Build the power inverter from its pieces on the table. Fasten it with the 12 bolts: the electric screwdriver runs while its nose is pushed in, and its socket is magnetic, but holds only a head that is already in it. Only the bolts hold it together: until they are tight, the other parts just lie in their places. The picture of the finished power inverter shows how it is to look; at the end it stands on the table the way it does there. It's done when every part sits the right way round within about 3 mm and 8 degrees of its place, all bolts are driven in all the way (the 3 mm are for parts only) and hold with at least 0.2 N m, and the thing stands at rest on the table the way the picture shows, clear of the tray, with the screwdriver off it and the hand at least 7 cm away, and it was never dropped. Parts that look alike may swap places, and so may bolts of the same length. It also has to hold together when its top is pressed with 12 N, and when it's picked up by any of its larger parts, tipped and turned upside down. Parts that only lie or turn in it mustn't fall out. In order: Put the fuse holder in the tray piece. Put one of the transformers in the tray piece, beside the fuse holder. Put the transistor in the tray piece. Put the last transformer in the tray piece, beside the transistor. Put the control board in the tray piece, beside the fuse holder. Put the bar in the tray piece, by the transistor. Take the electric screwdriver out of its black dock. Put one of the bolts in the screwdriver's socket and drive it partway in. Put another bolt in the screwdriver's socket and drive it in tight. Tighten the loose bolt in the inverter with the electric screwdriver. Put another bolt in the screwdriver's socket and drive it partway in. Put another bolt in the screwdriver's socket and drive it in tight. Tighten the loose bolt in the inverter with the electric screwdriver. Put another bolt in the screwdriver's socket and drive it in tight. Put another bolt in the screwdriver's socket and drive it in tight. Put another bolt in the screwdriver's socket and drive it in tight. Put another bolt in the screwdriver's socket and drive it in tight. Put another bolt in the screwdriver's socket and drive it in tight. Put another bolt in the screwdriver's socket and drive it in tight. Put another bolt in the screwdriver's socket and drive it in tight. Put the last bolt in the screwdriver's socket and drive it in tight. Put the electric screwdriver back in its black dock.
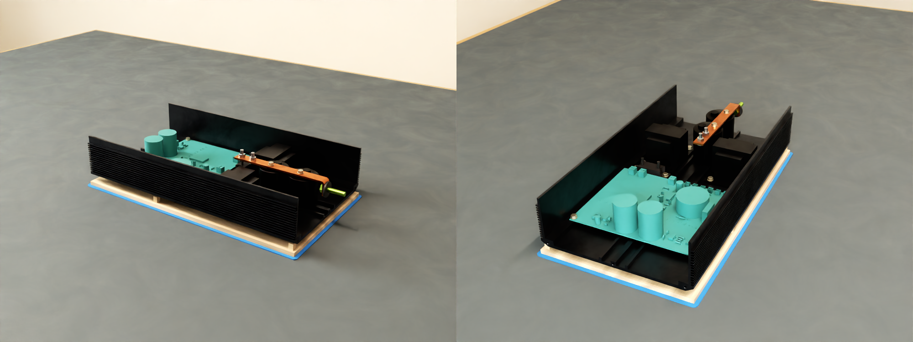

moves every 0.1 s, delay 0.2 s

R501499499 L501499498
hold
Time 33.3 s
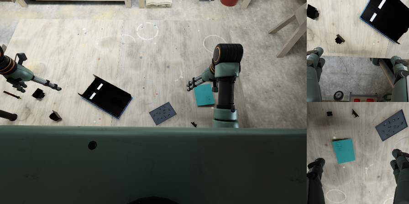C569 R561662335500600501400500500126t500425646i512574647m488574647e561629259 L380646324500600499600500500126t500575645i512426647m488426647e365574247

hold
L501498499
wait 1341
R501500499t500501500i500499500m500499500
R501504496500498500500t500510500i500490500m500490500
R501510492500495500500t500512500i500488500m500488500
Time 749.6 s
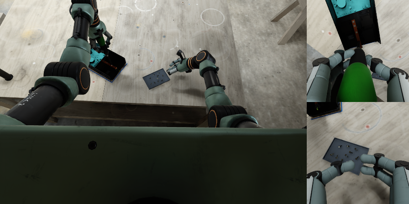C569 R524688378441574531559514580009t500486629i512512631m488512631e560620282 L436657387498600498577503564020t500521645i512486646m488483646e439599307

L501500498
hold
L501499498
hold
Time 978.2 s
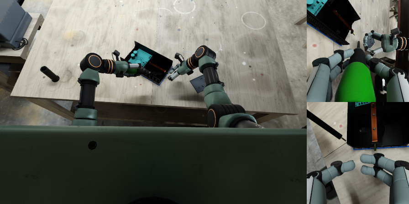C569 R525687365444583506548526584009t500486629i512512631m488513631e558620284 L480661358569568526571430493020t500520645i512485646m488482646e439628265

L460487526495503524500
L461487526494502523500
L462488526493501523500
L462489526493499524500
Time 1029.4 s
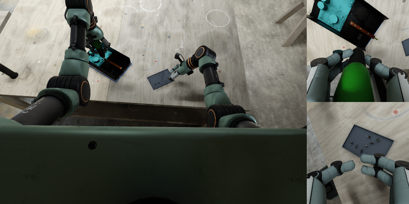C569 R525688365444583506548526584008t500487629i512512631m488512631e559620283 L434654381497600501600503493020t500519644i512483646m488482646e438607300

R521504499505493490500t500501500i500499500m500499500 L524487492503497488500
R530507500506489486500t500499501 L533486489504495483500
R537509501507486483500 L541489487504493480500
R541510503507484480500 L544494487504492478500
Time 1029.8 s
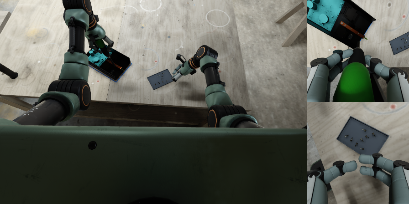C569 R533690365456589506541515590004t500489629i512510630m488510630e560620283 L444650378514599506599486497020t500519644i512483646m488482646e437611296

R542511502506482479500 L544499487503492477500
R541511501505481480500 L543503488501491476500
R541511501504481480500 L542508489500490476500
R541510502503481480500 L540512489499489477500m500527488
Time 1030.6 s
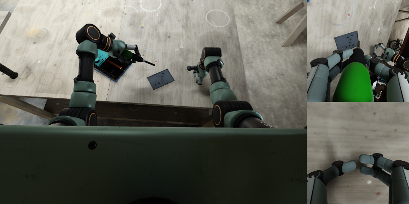C569 R568700368506599509490492599005t500488629i512510631m488511630e563618286 L482657370568570521566428522020t500519644i512483646m488481646e442623277

R505500499 L521517494498493487500
L512511495499496492500
R499499499500500499500 L505504497
R499499499
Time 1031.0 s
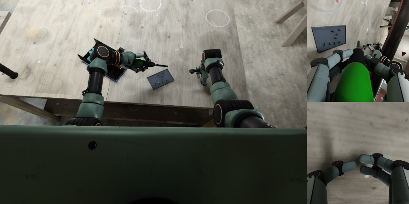C569 R572701368511599509484493598005t500488629i512510631m488511630e563618287 L492664368578556527548418531020t500519644i512483646m488481646e445626272

hold
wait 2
B500501500
B501508500
B504520500
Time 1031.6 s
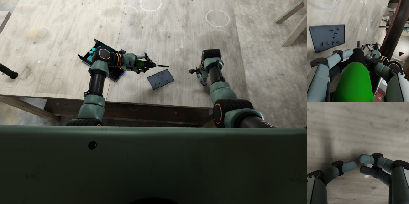C569 R572701368512599509484493598005t500488629i512510631m488511630e563618287 L492665367578556527548418531020t500519644i512483646m488481646e445626272

B506534500
Lm500527487 B508546500
B510555500
B511559500
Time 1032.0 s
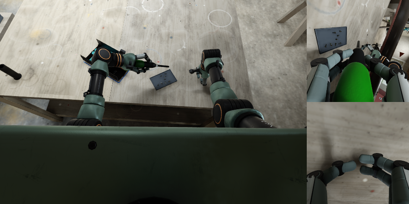C569 R570702369511599509484493598005t500488629i512510631m488511630e557618288 L491665368578556527549418531020t500519644i512483646m488481646e439626273

B511561499
R503499498 B510559499
B509554500
B508545500
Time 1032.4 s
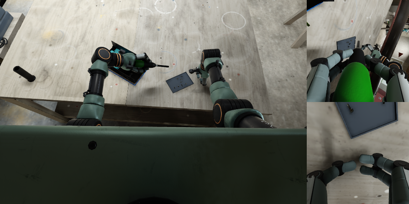C569 R572701368512599509484493598005t500488629i512510631m488511630e561618287 L493665367578556527548418531020t500519644i512483646m488481646e443626272

B507535500
B504523500
hold
hold
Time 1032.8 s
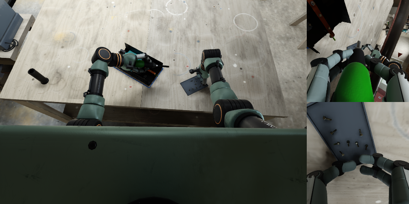C569 R573701368512599509484493598005t500488629i512510631m488511630e564618287 L493665367579556527548418531020t500519644i512483646m488481646e446626271

hold
hold
hold
hold
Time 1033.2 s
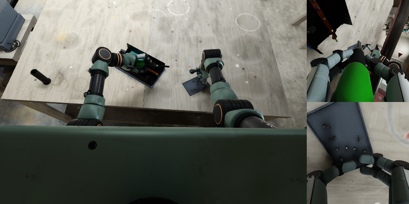C569 R572702368511599509484493598005t500488629i512510631m488511630e562618287 L492665367578556527548418531020t500519644i512483646m488481646e444626272

hold
hold
hold
hold
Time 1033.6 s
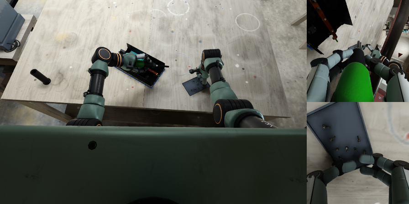C569 R572701368512599509484493598005t500488629i512510631m488511630e564618287 L493665367578556527548418531020t500519644i512483646m488481646e446626271

hold
hold
hold
hold
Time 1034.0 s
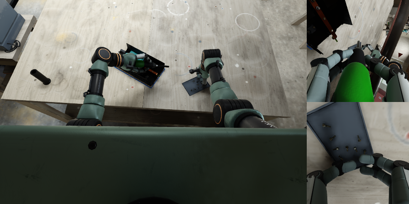C569 R572701368512599509484493598005t500488629i512510631m488511630e563618287 L492665368578556527548418531020t500519644i512483646m488481646e445626272

hold
hold
hold
hold
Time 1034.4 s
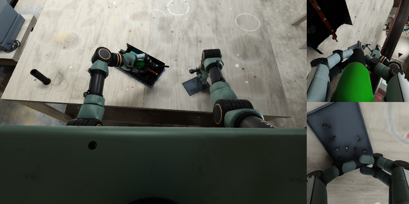C569 R572701368512599509484493598005t500488629i512510631m488511630e563618287 L492665368578556527548418531020t500519644i512483646m488481646e445626272

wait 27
Lm500528487
hold
R500499499
R499502499
R499506499
R499510499501499500500
R499513499
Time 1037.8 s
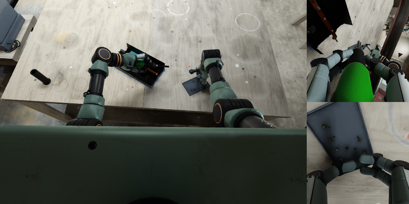C569 R572703368512599509484493598005t500488629i512510631m488511630e563617288 L492665368578556527548418531020t500519644i512483646m488481646e445626272

R499513498500499500500
R499510498
R500505498
R500502498
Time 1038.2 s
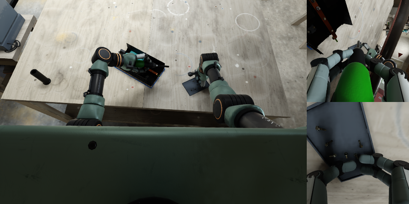C569 R571709368512599509482493598005t500488629i512510631m488511630e563615291 L492665367578556527548418531020t500519644i512483646m488481646e445626271

hold
hold
hold
hold
hold
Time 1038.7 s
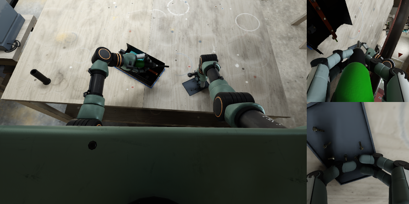C569 R571710368511599509482493598005t500488629i512510631m488511630e563614292 L492665367578556527548418531020t500519644i512483646m488481646e445626271

R500500498
R500502498
R500503499
Lt500471486
Rt500504501i500496501m500495500
hold
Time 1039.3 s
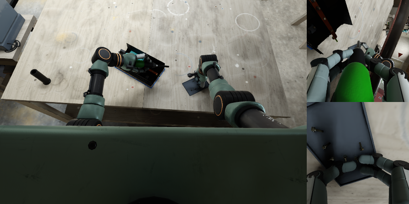C569 R572711369512599509482493598004t500489629i512509630m488511630e563613294 L492665368578556527548418531020t500519644i512483646m488481646e445626272

R500501497t500504501i500496501m500495500
Rt500499500i500500501m500499500
Rt500502498i500498499m500498498
Rt500503498m500498498
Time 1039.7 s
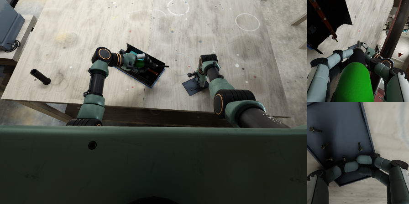C569 R571711369511599510482493598000t500493629i512505630m488506631e563613293 L492665368578556527548418531020t500519644i512483646m488481646e445626272

Rm500497499
Rt500501500m500499500
hold
hold
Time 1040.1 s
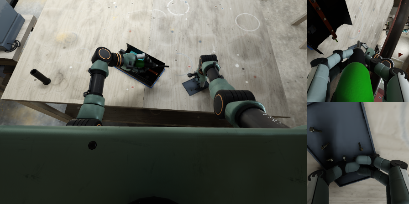C569 R571711369511599510482493598000t500494628i512505629m488504629e563613293 L492665368578556527548418531020t500519644i512483646m488481646e445626272

R500497497
R499493497
R499485498i500499500
R500479498m500499500
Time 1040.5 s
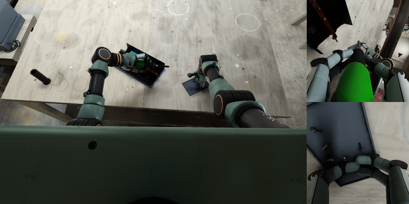C569 R571710368511599509482493598000t500494628i512504629m488504630e563615292 L492665367578556527548418531020t500519644i512483646m488481646e445626271

R500477498
R500478498 Lm500528486
R500485499t500502500i500499500
R501494499500500500500
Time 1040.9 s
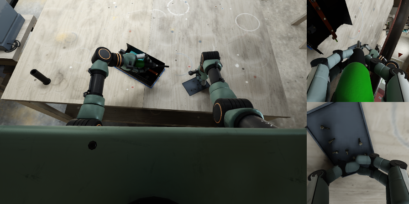C569 R571702368511599510482493598000t500494628i512504629m488504630e563618286 L492665368578556527548418531020t500519644i512483646m488481646e445626272

R500498499t500502499
Ri500498499m500498499
hold
hold
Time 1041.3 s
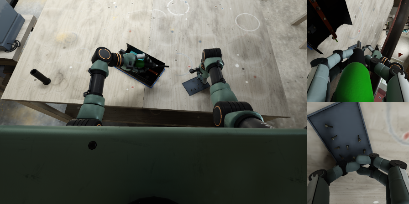C569 R571700368511599510482493598000t500495629i512504630m488504630e563619285 L492665367578556527548418531020t500519644i512483646m488481646e445626272

hold
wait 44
R499498499501501501500
R494497501501503505500
R487496504502507510500
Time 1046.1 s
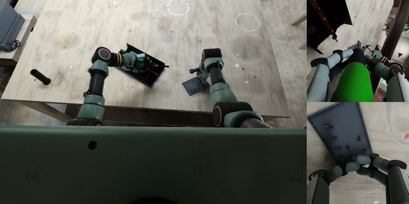C569 R571700368511599510482492598000t500495628i512504630m488504630e563619285 L492665368578556527548418531020t500519644i512483646m488481646e445626272

R476494508502513517500
R468492510502518523500t500502499i500498499
R463491512502522527500m500498499
R460491512502524530500t500503498i500497499m500497499
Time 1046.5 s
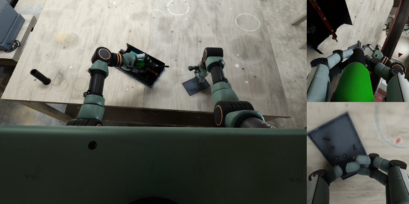C569 R563698371493599512499488599000t500495628i512504630m488504630e564618287 L492665368578556527548418531020t500519644i512483646m488481646e445626272

R457490512500526531500
R458491511498525530500t500504497i500496498m500497498
R461493510498523527500t500505497m500496498
R469495508498519521500i500496498
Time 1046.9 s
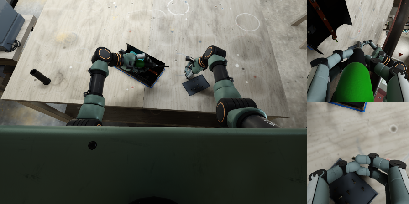C569 R544694377458588521539496592000t500495628i512503630m488503630e565617289 L492665368578556527548418531020t500519644i512483646m488481646e445626272

R479497505498513515500m500496498
R490497502499507508500t500505497
hold
R499498499
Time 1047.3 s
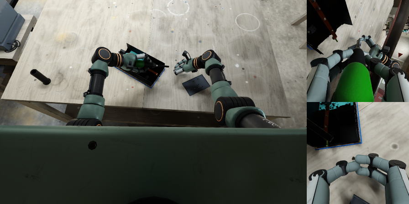C569 R533693381442575531559513580000t500495628i512503630m488503630e564616289 L492665367578556527548418531020t500519644i512483646m488481646e445626271

hold
hold
hold
hold
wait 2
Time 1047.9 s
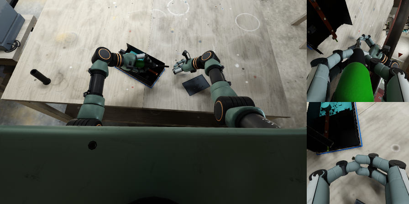C569 R532693381441574532560514579000t500495629i512503630m488503630e564616289 L492665367578556527548418531020t500519644i512483646m488481646e445626272

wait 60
Lm500529485
hold
hold
hold
hold
hold
hold
R499498498500500501500
R496496497499501501500 L500498499498499499500
R493493495498502502500 L500498499495497498500
R488491494497503503500 L499498499493495498500
R486490494497504503500 L499498499491494497500
R488491494497503502500 L500499499491494497500
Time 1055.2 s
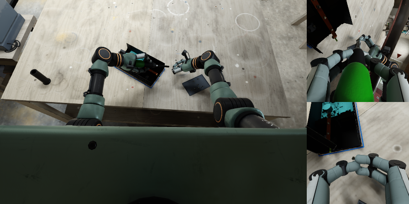C569 R530691380440574531561517577000t500495629i512503630m488503630e563618286 L493665367579556527545419536020t500519644i512483646m488481646e445626272

R492492495 L500499499491494497500
R495494497 L500498499494496498500
L499497499497498499500
R499497499
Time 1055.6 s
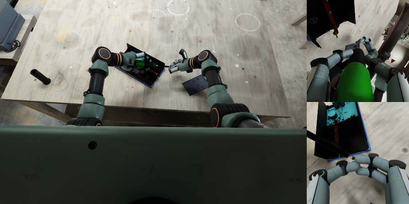C569 R526688378439573531563521575000t500495629i512503630m488503630e561620284 L493665368579556526538423551020t500519644i512483646m488481646e445625272

hold
hold
hold
hold
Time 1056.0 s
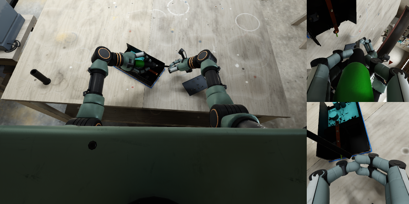C569 R525687378439573531563521575000t500495629i512503630m488503630e560620283 L492665368579556526537423552020t500519644i512483646m488481646e445625272

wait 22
R498498498
hold
R498498498
R498498498 L500499499500499500500
L500499499499499499500
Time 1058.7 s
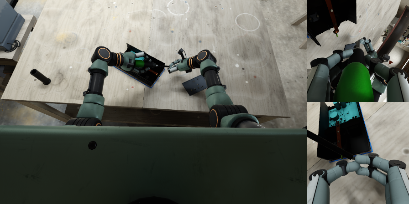C569 R525687378439573531563521575000t500495629i512503630m488503630e560620283 L492665368579556526537423552020t500519644i512483646m488481646e445625272

R499499499 L500498498498499499500
L499498498498499500500
R499499499500501500500 L500498499498499500500
L500498498498499499500
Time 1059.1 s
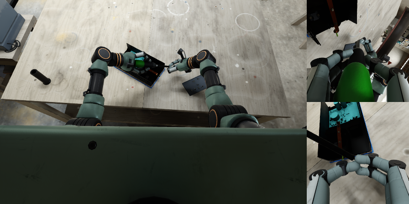C569 R524687378439573531563521575000t500495629i512503630m488503630e560620283 L492665367579556526536424555020t500519644i512483646m488482646e445625272

R500498498 L500498498498499499500
R500497498 L500498499499499499500
R500497499 L500498499499499499500
R500497499 L500499498498499499500
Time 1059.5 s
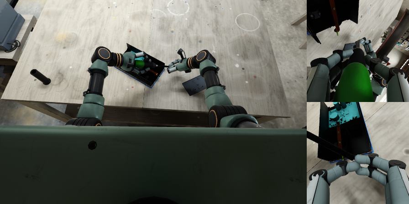C569 R524687378439573531564521574000t500495628i512503630m488503630e560620283 L492665367579556526534425557020t500519644i512483646m488481646e445625272

L500499499498499499500
Rt500504498 L500498499498499500500
L500498499498499500500
Rm500497499 L500499498498499499500
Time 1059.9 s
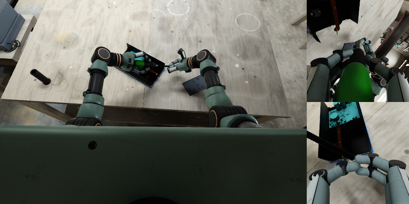C569 R524686378439573531564521574000t500495629i512503630m488503630e560620282 L492665367579555526532427560020t500519644i512483646m488482646e445625272

R499499498i500497498 L500499498498498499500
Rt500503498 L500499498498498500500
R499499498m500498498
hold
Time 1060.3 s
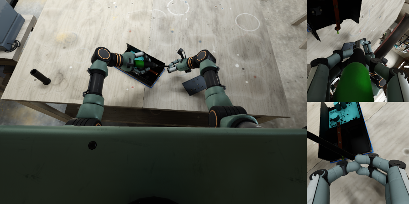C569 R524687378439573531564521574000t500496629i512504630m488503630e560621282 L492665367579555526530428563020t500519644i512483646m488482646e445626272

hold
Rm500497499
Rt500504498i500496498
Rt500503498i500497498
Rt500501499i500498499m500498499
Ri500499499m500499499
R500499499
R501499499t500501500
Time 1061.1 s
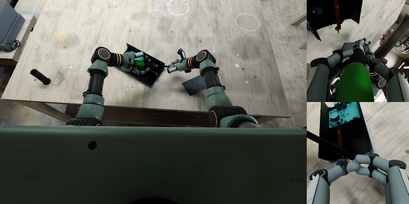C569 R524687378439573531564521574000t500495629i512504630m488504630e559621282 L492665367579556526530428563020t500519644i512483646m488482646e445626272

R502500499i500499500m500499500
R503500499
R503500499t500500499
R503499500t500500499
Rm500500499
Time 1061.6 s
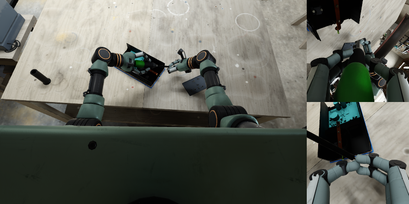C569 R524687378439573531564521574000t500495630i512504631m488504631e560620283 L492665367579556526530428563020t500519644i512483646m488482646e445626272

Rt500501500m500499500
hold
Rm500499500
hold
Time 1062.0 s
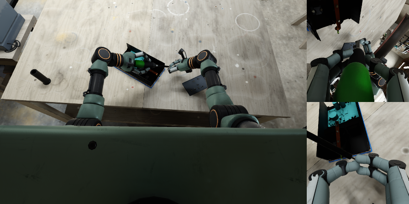C569 R525687378439573531564521574000t500495629i512504631m488504631e560620283 L492665367579556526530428563020t500519644i512483646m488482646e445626272

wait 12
R500500498t500500499m500500499
Rt500497500i500503500m500503500 L498497498
Rt500493500i500507500m500507500 L494494498
Rt500492500i500508500m500508500 L490490498500501501500
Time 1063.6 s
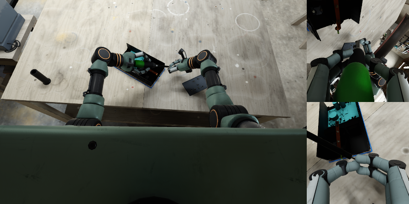C569 R525687378439573531564521574000t500495629i512504631m488504631e560620283 L492665367579556526530428563020t500519644i512483646m488482646e445626272

Ri500506500 L484485499499501504500
L477478502499502509500
L470473507498504514500
Ri500501500 L466472513497505519500
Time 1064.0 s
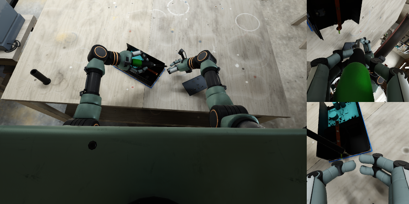C569 R525688378439573531564521574007t500487629i512511631m488512631e560620283 L487661367577559525534430563020t500519644i512483646m488482646e441625273

L462474517496504522500
L461478517495504523500
R500498499 L460484516494503523500
L460488517494502524500
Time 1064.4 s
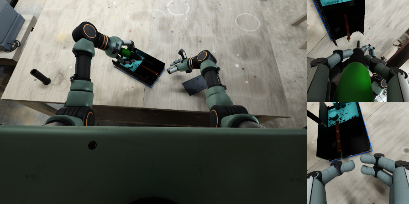C569 R525688378439573531564521574009t500486629i512512631m488512631e560620283 L471650373558580517555446564020t500519644i512483646m488482646e438618286

L461492517494502524500
L461497516493501524500
L462503515493499523500
L466508514494499520500
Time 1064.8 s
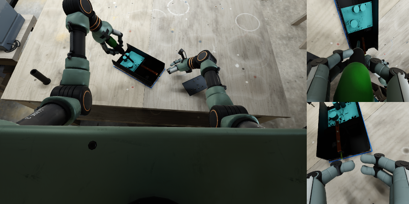C569 R525687378439573531564521574009t500486629i512512631m488512631e560620283 L453647380528596507571475565020t500520645i512483646m488482646e438608300

L473509511496499516500
L483506506497499511500
L491504502499500507500
hold
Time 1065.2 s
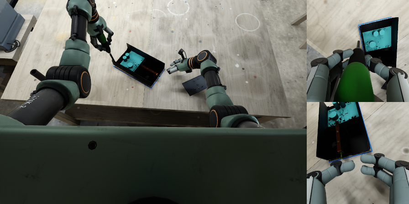C569 R525687378439573531564521574009t500486629i512512631m488512631e560620282 L438651386501600498573500568020t500520645i512484646m488482646e440600307

hold
hold
hold
hold
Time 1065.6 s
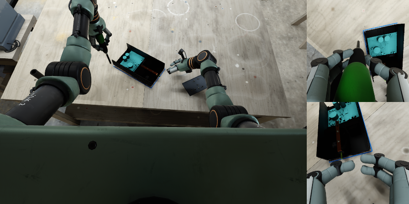C569 R525687378439573531564521574009t500486629i512512631m488512631e560620282 L437652386497600498574504568020t500520645i512484646m488482646e440599307

B499496500
B496486500
B491473501
B487460501
